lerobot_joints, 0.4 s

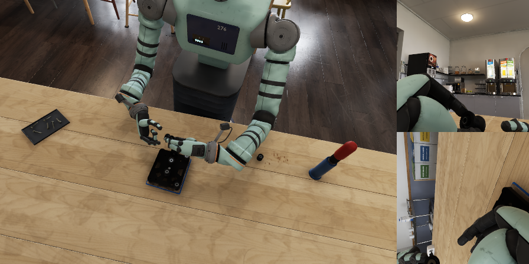R joints 19 12 -9 116 75 -55 121, 510 -43 936, 24 88 40, 69 14 -71, 21, tips 13 16 104, 13 63 106, 5 36 62. L joints 41 13 -5 92 113 -73 8, 527 4 965, -25 -88 -40, -69 45 -57, 5, tips 13 -26 104, 13 -49 106, 5 -37 53. Torso joints 192. Base. Camera 846 158 1554, -53 -12 -84, -32 94 7
{"right_j1.pos": 18.6, "right_j2.pos": 11.9, "right_j3.pos": -8.8, "right_j4.pos": 115.8, "right_j5.pos": 75.1, "right_j6.pos": -55.4, "right_j7.pos": 120.7, "right_grip.pos": 27, "right_thumb_x.pos": 12.8, "right_thumb_y.pos": 15.8, "right_thumb_z.pos": 104.4, "right_index_x.pos": 12.8, "right_index_y.pos": 63.3, "right_index_z.pos": 105.8, "right_middle_x.pos": 5.1, "right_middle_y.pos": 36.4, "right_middle_z.pos": 62.3, "left_j1.pos": 40.7, "left_j2.pos": 13.5, "left_j3.pos": -4.9, "left_j4.pos": 92.2, "left_j5.pos": 113.3, "left_j6.pos": -73.0, "left_j7.pos": 7.7, "left_grip.pos": 6, "left_thumb_x.pos": 12.8, "left_thumb_y.pos": -25.6, "left_thumb_z.pos": 104.1, "left_index_x.pos": 13.1, "left_index_y.pos": -49.5, "left_index_z.pos": 105.6, "left_middle_x.pos": 5.3, "left_middle_y.pos": -37.4, "left_middle_z.pos": 53.2, "t1.pos": 191.5, "forward.pos": 0.0, "left.pos": 0.0, "turn_left.pos": 0.0}

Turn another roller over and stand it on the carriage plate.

{"right_j1.pos": 20.4, "right_j2.pos": 10.7, "right_j3.pos": -12.4, "right_j4.pos": 117.9, "right_j5.pos": 63.4, "right_j6.pos": -54.0, "right_j7.pos": 131.6, "right_grip.pos": 27, "right_thumb_x.pos": 12.8, "right_thumb_y.pos": 16.0, "right_thumb_z.pos": 104.5, "right_index_x.pos": 12.4, "right_index_y.pos": 62.9, "right_index_z.pos": 105.7, "right_middle_x.pos": 4.8, "right_middle_y.pos": 36.7, "right_middle_z.pos": 61.7, "left_j1.pos": 40.6, "left_j2.pos": 13.5, "left_j3.pos": -4.9, "left_j4.pos": 92.1, "left_j5.pos": 113.3, "left_j6.pos": -73.0, "left_j7.pos": 7.7, "left_grip.pos": 0, "left_thumb_x.pos": 13.7, "left_thumb_y.pos": -34.2, "left_thumb_z.pos": 102.2, "left_index_x.pos": 14.5, "left_index_y.pos": -40.6, "left_index_z.pos": 102.8, "left_middle_x.pos": 5.3, "left_middle_y.pos": -37.4, "left_middle_z.pos": 53.4, "t1.pos": 191.8, "forward.pos": 0.0, "left.pos": -0.2, "turn_left.pos": 0.0}
